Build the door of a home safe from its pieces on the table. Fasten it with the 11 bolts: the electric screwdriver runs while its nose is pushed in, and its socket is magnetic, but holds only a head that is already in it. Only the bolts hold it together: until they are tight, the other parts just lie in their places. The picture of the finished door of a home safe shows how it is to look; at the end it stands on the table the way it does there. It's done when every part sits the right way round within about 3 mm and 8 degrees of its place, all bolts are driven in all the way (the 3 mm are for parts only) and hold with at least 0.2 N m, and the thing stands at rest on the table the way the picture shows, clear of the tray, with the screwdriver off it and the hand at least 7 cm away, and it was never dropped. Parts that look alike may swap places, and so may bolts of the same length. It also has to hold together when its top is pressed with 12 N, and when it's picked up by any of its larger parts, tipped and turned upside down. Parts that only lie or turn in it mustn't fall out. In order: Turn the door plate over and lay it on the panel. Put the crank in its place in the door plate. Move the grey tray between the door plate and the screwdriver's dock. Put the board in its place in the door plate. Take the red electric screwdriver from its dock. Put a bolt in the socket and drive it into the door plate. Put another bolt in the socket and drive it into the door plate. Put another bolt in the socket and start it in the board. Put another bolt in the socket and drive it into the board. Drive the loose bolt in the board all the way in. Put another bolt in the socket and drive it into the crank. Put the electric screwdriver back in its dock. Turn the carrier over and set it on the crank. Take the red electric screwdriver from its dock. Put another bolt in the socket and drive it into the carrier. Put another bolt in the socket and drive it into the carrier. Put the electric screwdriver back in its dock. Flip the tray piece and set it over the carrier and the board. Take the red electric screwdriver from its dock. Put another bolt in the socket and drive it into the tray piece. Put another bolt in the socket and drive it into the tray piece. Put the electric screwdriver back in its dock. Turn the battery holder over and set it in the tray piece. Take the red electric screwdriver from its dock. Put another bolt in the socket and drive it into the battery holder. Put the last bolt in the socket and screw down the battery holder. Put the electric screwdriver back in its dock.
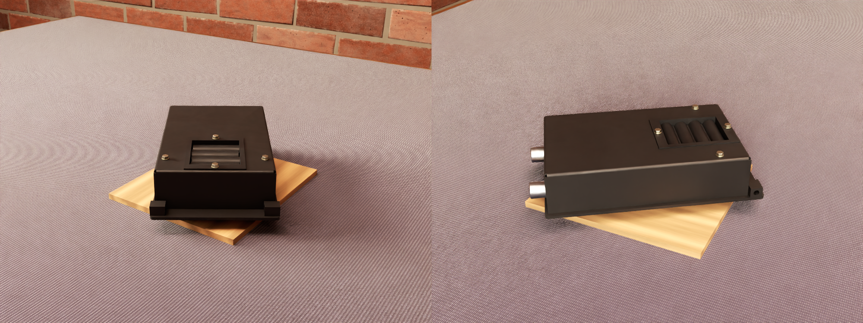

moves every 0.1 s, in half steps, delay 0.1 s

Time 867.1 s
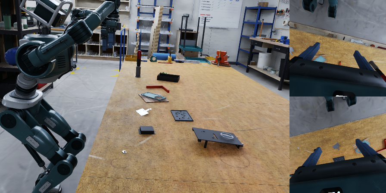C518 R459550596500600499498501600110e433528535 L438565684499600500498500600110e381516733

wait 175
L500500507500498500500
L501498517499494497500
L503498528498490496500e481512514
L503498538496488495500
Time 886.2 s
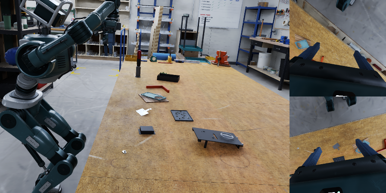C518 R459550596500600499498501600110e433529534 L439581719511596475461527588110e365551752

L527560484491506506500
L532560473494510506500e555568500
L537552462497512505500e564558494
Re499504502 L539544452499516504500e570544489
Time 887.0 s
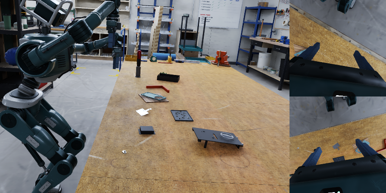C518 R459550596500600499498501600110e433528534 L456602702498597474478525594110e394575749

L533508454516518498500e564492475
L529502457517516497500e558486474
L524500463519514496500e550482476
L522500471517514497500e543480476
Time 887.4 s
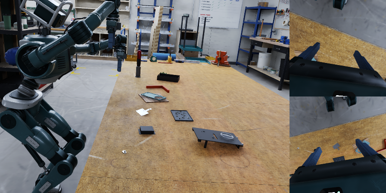C518 R459550596500600499498501600110e433529535 L462603694497599486488514598110e405573744

L518498476514512497500
L515498481512508496500e528482483
L512498486511506498500
L508494491508504498500
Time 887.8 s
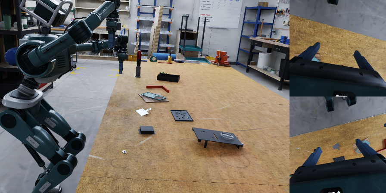C518 R459550596499600499498501600110e433529535 L466602689499600498497502600110e414569739

L503496495
hold
hold
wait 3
B500499498
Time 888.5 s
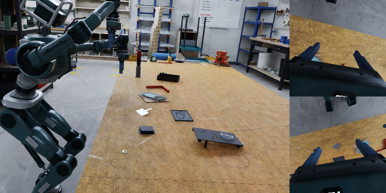C518 R459550596500600499498501600110e433529535 L466602688499600500498500600110e415569738

B503494488
B507486473
B510478458
B511475451
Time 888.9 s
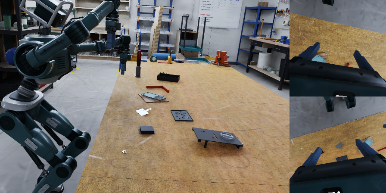C518 R460550587500600499504501600110e431529529 L472602678499600499503501600110e421569733

B510477455
B508483467
B504492484
B504495488
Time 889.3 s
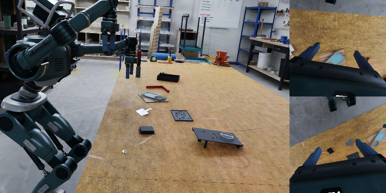C518 R459550565499600500516500599110e423529509 L482602654499600500515500599110e441569713

B508489475
B513481458
B516477450
B516478452
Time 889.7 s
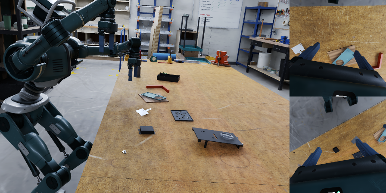C518 R458550547499600499527501596110e415529496 L491602633499600500526500597110e456569696

B511484466
B505492484
B505495487
B511490473
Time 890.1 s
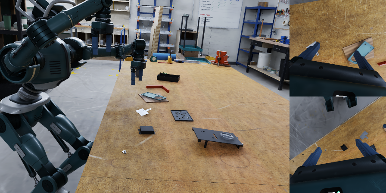C518 R456550536499600500533501594110e411529488 L495602620499600500532500595110e464569685

B517483457
B519480450
B518481454
B513487468
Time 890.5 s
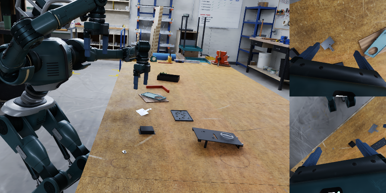C518 R452550513499600500546501589110e400529472 L502602591499600500546500589110e481569660

B506494485
B506496486
B513492472
B520486456
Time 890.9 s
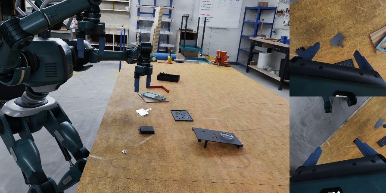C518 R450549507499600499550501586110e396529468 L504601582499600500550501587110e485569652

B523483449
B521484455
B514490470
B507496486
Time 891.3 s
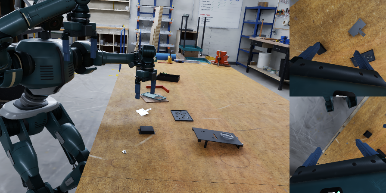C518 R443550485499600500562501578110e384529454 L507602551499600501562500578110e500569623

B507497485
B514493470
B522489454
B526488449
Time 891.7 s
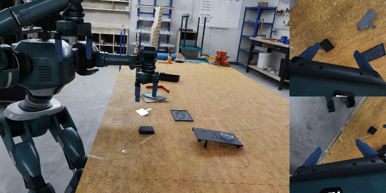C518 R440550477499600499567501574110e380529451 L508602539499600500567501574110e504569614

B523489455
B514493471
B507497486
B508498484
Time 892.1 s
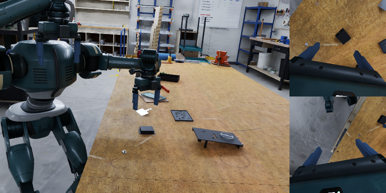C518 R433550462499600500575501566110e369529443 L508602515499600501575500566110e513569588

B517496468
B525493453
B527492449
B523493457
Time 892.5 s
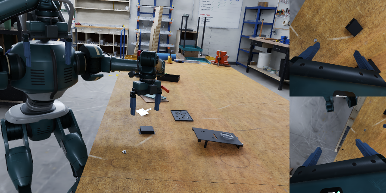C518 R427550450499600500582501557110e363529438 L507602495499600501582500558110e519569570

B514496473
hold
hold
hold
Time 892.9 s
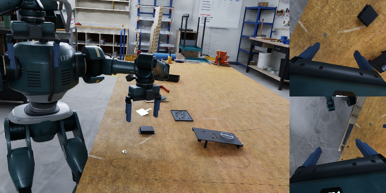C518 R422550443499600500586501552110e355529434 L505602483499600501585500552110e522569552

hold
hold
hold
hold
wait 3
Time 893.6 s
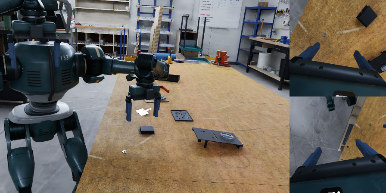C518 R422550443499600500586501552110e355529435 L505602483499600501585500552110e522569553

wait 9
L502500501
L513502502499496497500e500492507
Re500500500 L528504504501492496460e502484516
L548506510500486493460
L570508513499480487460
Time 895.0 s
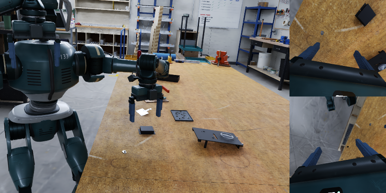C518 R422550443499600500586501552110e355529434 L511603484503600501582497557110e523567555

L589508518498474484500
L603514523498470482500
L605516522496470481460
L604516521495472482460
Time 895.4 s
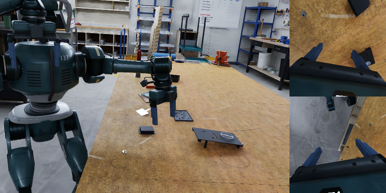C518 R422550443499600500585501552110e355529435 L529605488513599501569490571088e523567560

L608514521493472481460
L611512521493470481460
L607510520493470481460
L602512520492472480464
